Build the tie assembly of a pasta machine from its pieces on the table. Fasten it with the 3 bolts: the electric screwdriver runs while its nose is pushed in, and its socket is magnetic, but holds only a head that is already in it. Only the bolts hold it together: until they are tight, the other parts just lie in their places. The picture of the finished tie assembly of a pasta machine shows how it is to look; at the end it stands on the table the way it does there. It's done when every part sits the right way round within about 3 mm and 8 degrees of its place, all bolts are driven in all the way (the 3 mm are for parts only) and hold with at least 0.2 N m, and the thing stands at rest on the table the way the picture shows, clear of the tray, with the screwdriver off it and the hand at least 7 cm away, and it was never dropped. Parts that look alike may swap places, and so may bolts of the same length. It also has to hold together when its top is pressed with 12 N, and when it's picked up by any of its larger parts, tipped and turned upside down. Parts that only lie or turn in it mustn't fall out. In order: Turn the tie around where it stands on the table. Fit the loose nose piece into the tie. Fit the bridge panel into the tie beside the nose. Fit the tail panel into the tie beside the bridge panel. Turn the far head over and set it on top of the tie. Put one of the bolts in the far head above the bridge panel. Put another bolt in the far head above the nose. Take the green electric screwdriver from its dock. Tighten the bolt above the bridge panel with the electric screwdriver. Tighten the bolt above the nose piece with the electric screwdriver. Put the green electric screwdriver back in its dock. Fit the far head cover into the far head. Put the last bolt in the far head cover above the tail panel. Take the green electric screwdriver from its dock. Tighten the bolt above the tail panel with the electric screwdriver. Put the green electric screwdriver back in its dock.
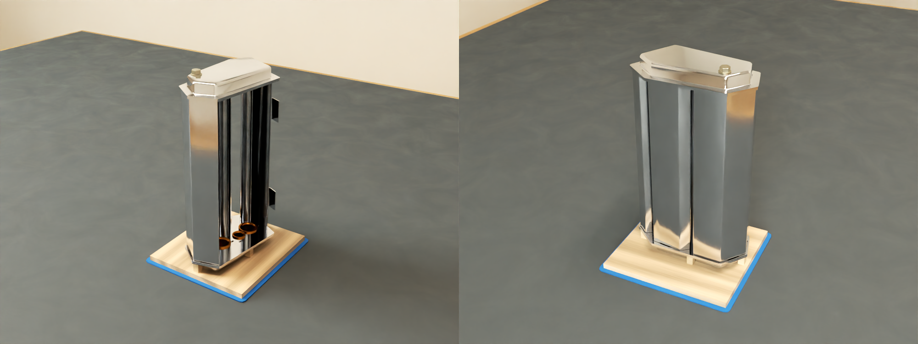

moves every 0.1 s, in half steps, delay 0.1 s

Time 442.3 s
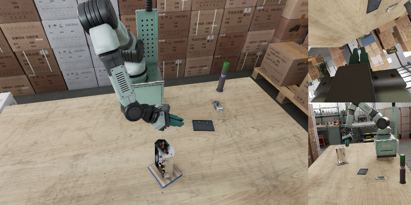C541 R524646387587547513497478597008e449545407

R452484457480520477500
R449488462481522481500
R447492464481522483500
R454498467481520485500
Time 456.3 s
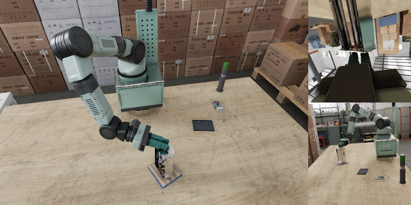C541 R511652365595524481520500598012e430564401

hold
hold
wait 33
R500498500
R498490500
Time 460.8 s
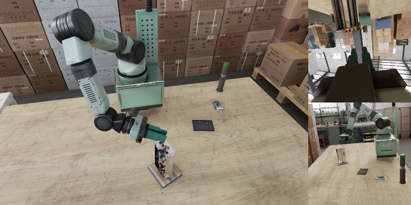C541 R510641368595530489508509599015e436550407

R538494520481472517500
R536498522483472517500
R536500522483472517500
R536502522482472515500
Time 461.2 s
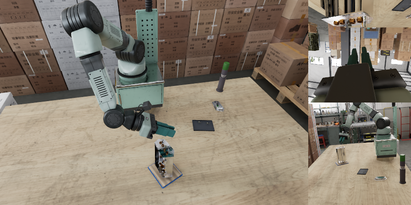C541 R518640372591542503486523596014e445545408

R536504522482472515500
R537506524482472515500
R535506525482472515500
R535504525480470514500
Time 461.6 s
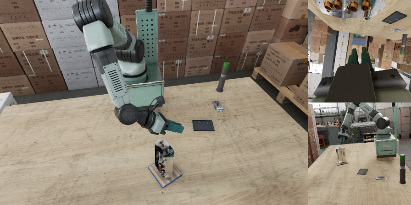C541 R525641377585552514466532588014e452543408

R535506525482470513500
R535508525482472513500
R531510525482472513500
R531510525482470511500
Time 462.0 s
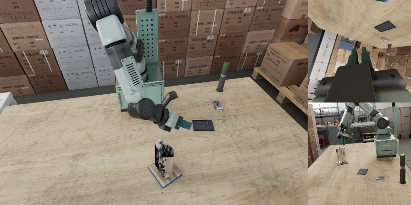C541 R532642382574562524444539573014e461540409

R530510523482470511500
R530510521482470511500
R528510524482470511500
R528512524481470509500
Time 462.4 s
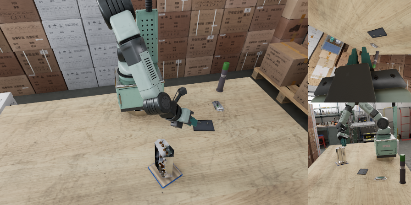C541 R540645388561573530424542550014e472538411

R530512523481468509500
R530512523483468509500
R528514524483470509500
R526516524483470507500
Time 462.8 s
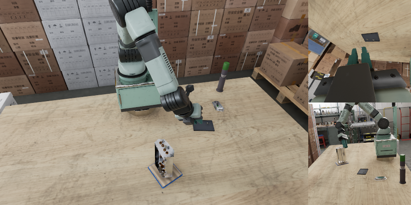C541 R545647392550580533414542528014e479538412

R526516524483470507500
R528516524483468507500
R530516523483468507500
R528518524483468507500
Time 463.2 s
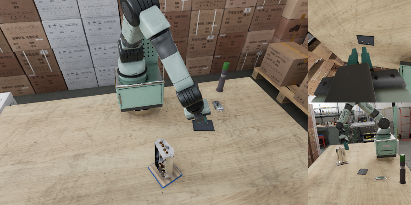C541 R552651398536588532408539498014e490539415

R529522526483468507500
R529522526485468507500
R531522527485468507500
R529522528485468507500
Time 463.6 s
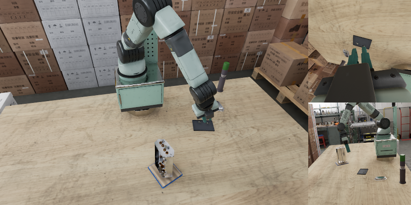C541 R558656404524593528410532471014e501540418

R527524528485466505500
R527524528487466504500
R527526530487466504500
R528528532487466504500
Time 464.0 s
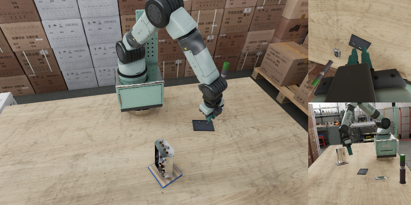C541 R564661410514596523420525446014e510543422

R526528532487468506500
R528530536487466506500
R526534536487466504500
R522536535488466504500
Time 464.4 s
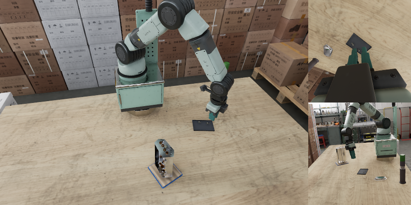C541 R570667416506598517433516427014e518545426

R518536535489466506500
R515544540491464508500
R511548539491466508500
R509550539491468508500
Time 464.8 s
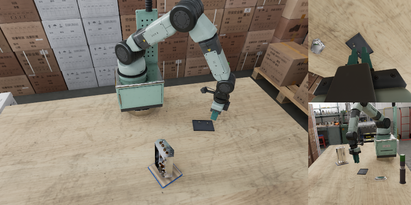C541 R574677425497600509457507410014e531552434

R509548539493470507500
R505540530495476505500
R504528522496482503500
R502514512498490502500
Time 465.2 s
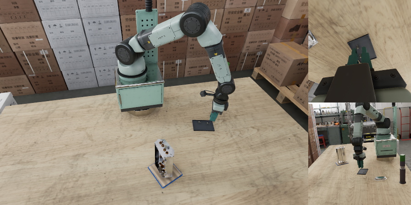C541 R575686433492600503477501403014e539558439

hold
hold
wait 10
R498502500
R485512505501502508500
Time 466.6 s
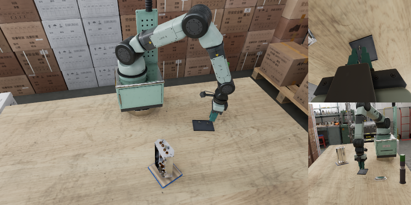C541 R576687434491600502479500402014e539559440

R469524509503504516500
R465528512505504517500
R471530511505504515500
R483530507
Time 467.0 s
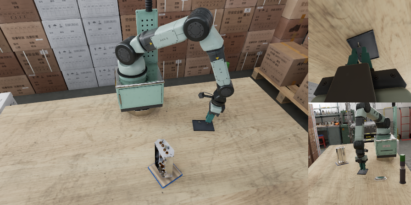C541 R570691435482598504477500403014e541562439

R494528503
R500516502500500502500
R500504502
hold
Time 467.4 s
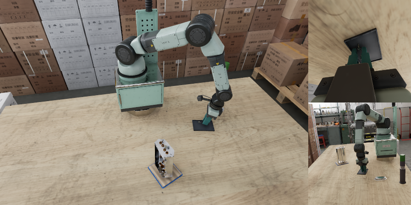C541 R568697436478597506476500403014e543567439

R500500500
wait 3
R500502500
hold
R500504502
hold
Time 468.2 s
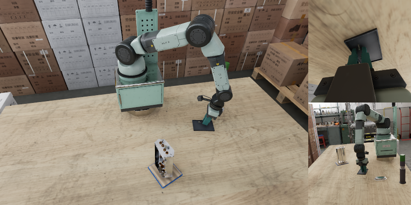C541 R568697436478597506476500403014e544568439

R500502500
R500502498
hold
R500500500
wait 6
R500500500500500500486
hold
hold
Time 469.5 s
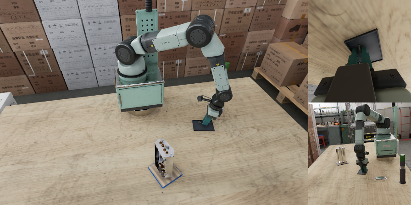C541 R568697437478597506476500403014e544568439

hold
hold
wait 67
R500496498
R500488498
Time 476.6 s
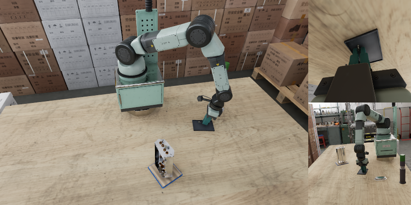C541 R568697437478597506476500403008e544568439

R500476500
R500460502
R497450492498498502500
R486444474497490509500
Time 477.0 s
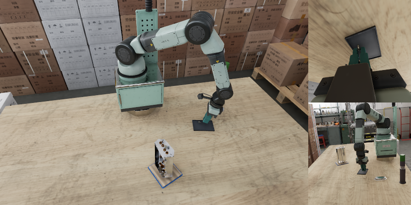C541 R568692437478597506476500403008e542564439

R474446456497482517500
R466454443496478523500
R461464436494476525500
R461468436492474526500
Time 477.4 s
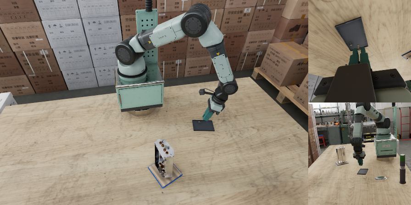C541 R562680426465594499490495401008e538558439

R460466434492474528500
R461466438492476528500
R461468436493476530500
R459466436491476530500
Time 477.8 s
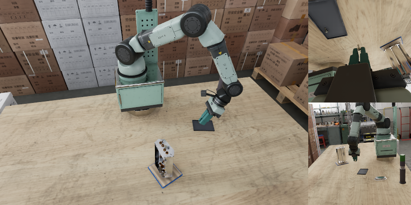C541 R554672412448584486510490401008e538558439

R455466435491476530500
R455464435491478530500
R455462435491480530500
R455462437491480532500
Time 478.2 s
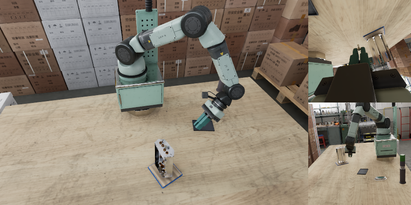C541 R544665397435570471530488405008e539559439

R455462437491480532500
R455460437489482532500
R455458439489482532500
R455458439489484532500
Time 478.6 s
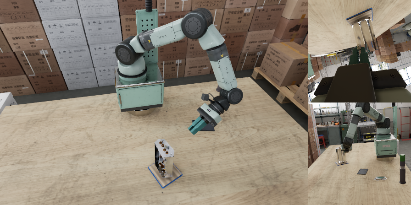C541 R534656383425550457545490411008e540561438

R453458437487484533500
R453460437487484533500
R455462439487486533500
R458464440487488531500
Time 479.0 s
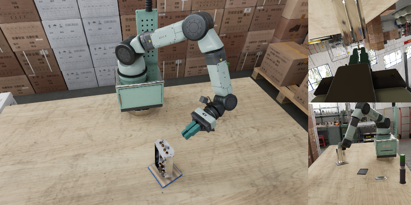C541 R524647369422527444557496418008e541564437

R461474448490490526500
R463492460493494517500
R468508469495496509500
R474516476
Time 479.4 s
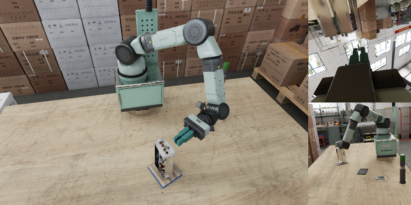C541 R516643360422510438562500422008e542568435

R481518483
R490510491
hold
hold
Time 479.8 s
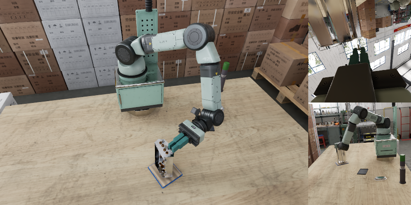C541 R512646356422509437563500422008e542571432

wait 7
R500502500
R500506502
R499512504
R498514502
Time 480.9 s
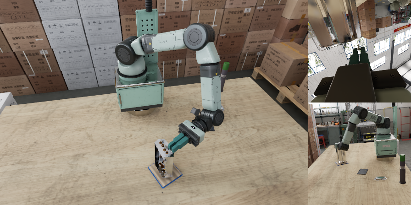C541 R512647356422509437563500422008e542572432

R500514500
R500510500
hold
R500500500
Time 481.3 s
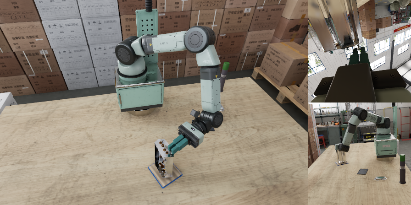C541 R512649356422509437563500422008e542573432

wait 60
R500502500
hold
R500502500
R500504500
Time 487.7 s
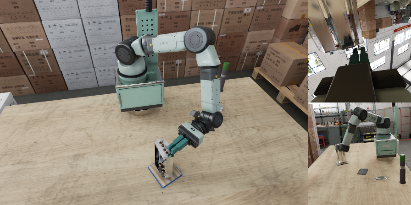C541 R512649356423509437563500422008e543574432

hold
R498504500
hold
R500502500
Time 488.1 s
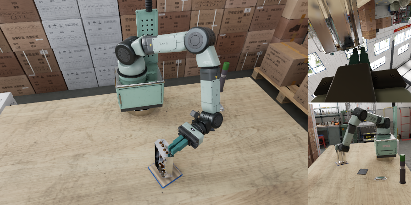C541 R512650356423509437563500422008e543574432

R500502500
R500502500
R500504500
hold
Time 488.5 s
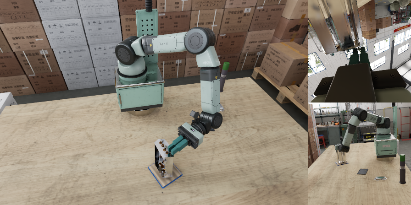C541 R512650356422509437563500422008e543575432

R500500500
hold
R500500500500500500500
hold
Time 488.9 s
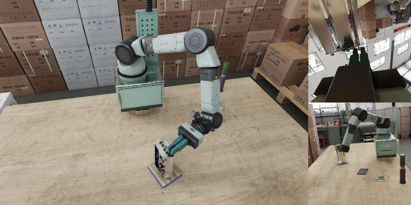C541 R512650356423509437563500422008e543574432

hold
hold
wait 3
R500498500
hold
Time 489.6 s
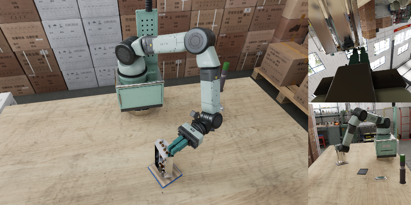C541 R512650356422509437563500422008e543575432

R500498500
hold
R500500502
R500502502
R500504500
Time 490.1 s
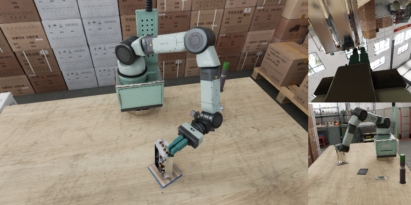C541 R512650357422509437563500422008e543574432

hold
R500504500
hold
R500500500
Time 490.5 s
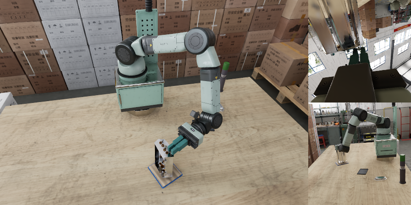C541 R512650357422508437563500422008e543575432

hold
hold
hold
hold
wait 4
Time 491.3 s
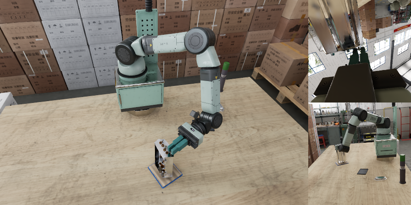C541 R512650357422509437563500422008e543574432

R500498500
hold
R502498500
R502500500
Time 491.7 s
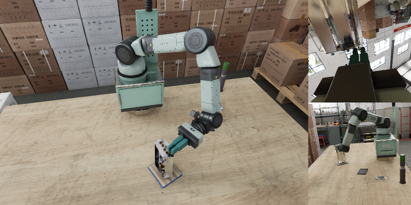C541 R512650357422509437563500422008e543574432

R502502500
hold
R500502500
R500504500
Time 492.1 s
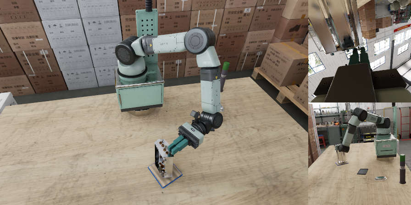C541 R512650357422509437563500422008e543575432

hold
R500506500500500500500
R500500500
hold
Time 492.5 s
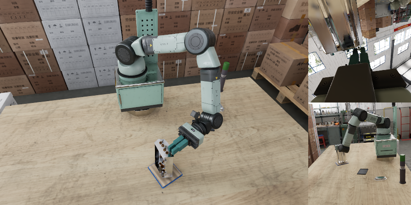C541 R512650357422508437563500422008e543575432

hold
hold
hold
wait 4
R500498500
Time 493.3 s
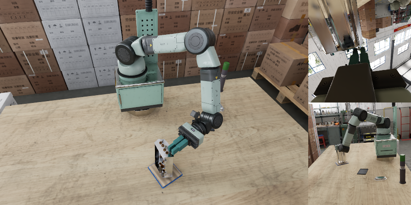C541 R512650357422509438563500422008e543575432

R500498498
hold
R500500498
hold
R498502498
